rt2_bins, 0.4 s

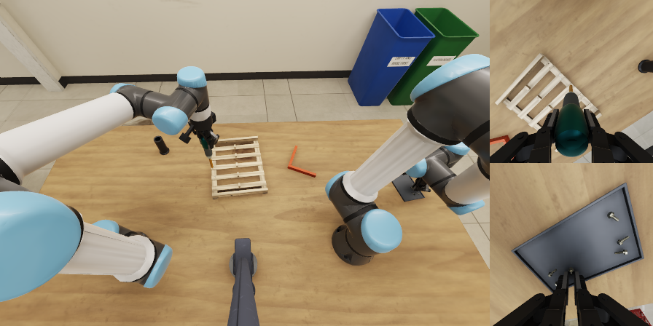R 283 -765 30, -8 -19 -98, 94 -35 -1, 8. L 414 130 211, -1 1 -100, 64 77 0, 37. Camera -91 -2 850, 53 -2 -85, -3 -100 0

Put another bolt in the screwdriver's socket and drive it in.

0 128 128 128 128 128 128 229 128 127 125 128 128 128 174
